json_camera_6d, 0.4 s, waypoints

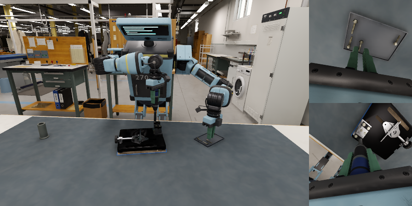R 4 -15 929, -1 94 33, -56 27 -78, 31. L 302 178 911, -1 94 33, 77 -20 61, 13. Base. Camera 1271, 1 -94 -33
{"right": {"position": [0.004, -0.015, 0.929], "rotation": [0.826, 0.196, -0.528, -0.563, 0.269, -0.782], "gripper": 0.031}, "left": {"position": [0.302, 0.178, 0.911], "rotation": [-0.641, -0.261, 0.721, 0.767, -0.205, 0.608], "gripper": 0.013}, "base": [0.000, 0.000, 0.000]}

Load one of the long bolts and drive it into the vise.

{"right": {"position": [0.004, -0.010, 0.930], "rotation": [0.826, 0.197, -0.528, -0.563, 0.271, -0.781], "gripper": 0.000}, "left": {"position": [0.302, 0.178, 0.911], "rotation": [-0.641, -0.261, 0.722, 0.767, -0.205, 0.608], "gripper": 0.013}, "base": [0.000, 0.000, 0.000]}
